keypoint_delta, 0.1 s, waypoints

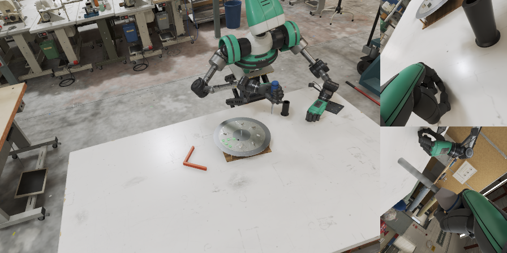R 359 821 1067, 42 7 -90, 89 14 43, 0, tips 36 65 102, 20 36 71, 5 35 71, -9 30 67, -21 29 66. L 577 1068 1174, 0 100 -1, 79 1 62, 0, tips 18 -38 107, 19 -55 108, 6 -43 74, -10 -40 66, -22 -39 59. Base. Camera 1064, -8 66 75, 99 13 0

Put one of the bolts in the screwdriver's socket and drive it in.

R501498500501502499501502499t498508495i502508486m500506480r499510482l499510483 L501504500502501502502501502t501496497i501505497m500500496r500500496l501500497 B499500500
